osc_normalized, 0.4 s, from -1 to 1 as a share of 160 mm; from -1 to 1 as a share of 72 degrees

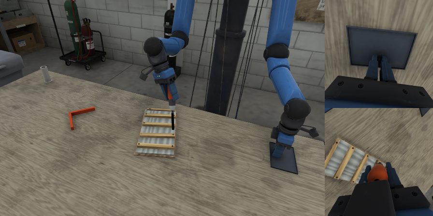R 529 -106 183, 7 42 -90, 39 82 41, 39. L 494 358 17, -1 1 -100, 100 -1 -1, 12. Base. Camera 1239 183 665, -74 -35 -58, -43 90 1

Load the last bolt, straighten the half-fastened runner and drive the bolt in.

[0.000, 0.000, 0.000, 0.000, 0.000, 0.000, 0.98, -0.001, 0.001, -0.003, 0.000, 0.000, 0.000, 0.84, 0.000, 0.000, 0.000]
